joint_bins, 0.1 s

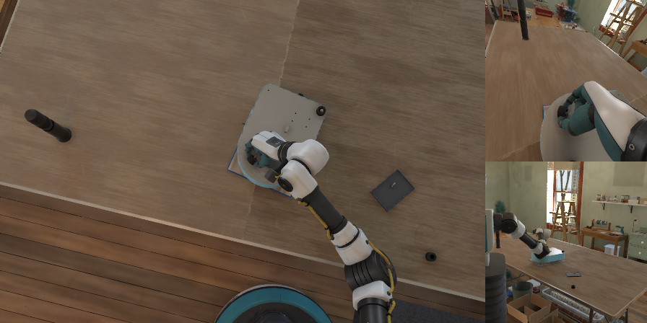R joints 25 42 85 55 -68 13, 556 -441 109, 6 36 -93, 98 -18 0, 10, tips 15 30 124, 15 66 125, 6 45 63, -10 43 56, -22 41 51. Torso joints 319. Base. Camera 421 -250 1259, 13 -14 -98, -73 -69 0

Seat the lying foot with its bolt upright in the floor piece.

130 121 132 109 120 127 0 128 128 128 128 128 128 128 128 128 128 128 128 128 128 128 128 128 128 128
